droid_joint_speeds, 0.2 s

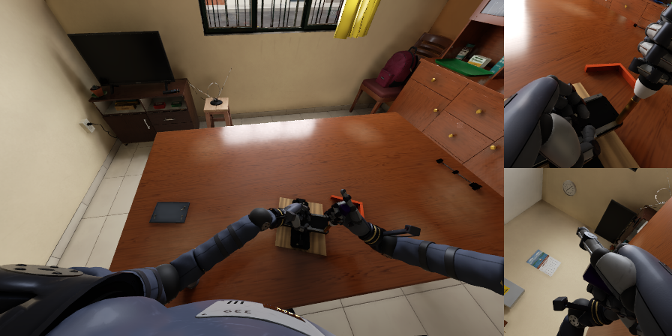R joints 56 63 -114 94 37 70 111, 376 -177 219, -34 90 27, 94 32 10, 0, tips 67 96 78, 21 33 76, 5 29 65, -11 27 59, -27 35 69. L joints 9 7 -47 95 31 -38 43, 404 -162 70, -21 -76 -62, -96 26 0, 3, tips 17 -34 106, 18 -60 108, 6 -43 74, -10 -40 66, -21 -39 60. Torso joints 747. Base. Head 9 50. Camera 127 12 693, 63 10 -77, 16 -99 0

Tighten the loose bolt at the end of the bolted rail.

[0.01, -0.01, 0.01, -0.01, 0.00, 0.00, 0.02, 1.00, 0.000, 0.000, 0.000, 0.000, 0.000, 0.000, 0.000, 0.000, 0.000, 0.000, 0.000, 0.000, 0.000, 0.000, 0.000, 0.00, 0.00, 0.00, 0.00, 0.00, 0.00, 0.00, 0.97, 0.000, 0.000, 0.000, 0.000, 0.000, 0.000, 0.000, 0.000, 0.000, 0.000, 0.000, 0.000, 0.000, 0.000, 0.000, 0.000, 0.000, 0.000, 0.00, 0.00, 0.00]
